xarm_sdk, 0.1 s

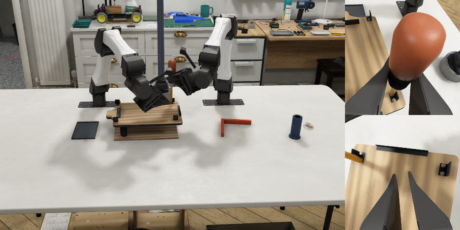R 352 15 145, -31 57 -77, 92 37 -10, 16. L 245 31 208, -37 -82 -45, -91 41 0, 29. Camera 1876 -40 835, -90 5 -44, 5 100 0
right.set_servo_cartesian([351.7, 15.2, 145.0, -172.7, -39.5, 107.1])
right.set_gripper_position(186)
left.set_servo_cartesian([245.0, 30.6, 208.4, 179.7, -63.3, -113.8])
left.set_gripper_position(330)

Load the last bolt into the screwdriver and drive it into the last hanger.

right.set_servo_cartesian([351.6, 15.2, 145.0, -172.7, -39.5, 107.1])
left.set_gripper_position(215)
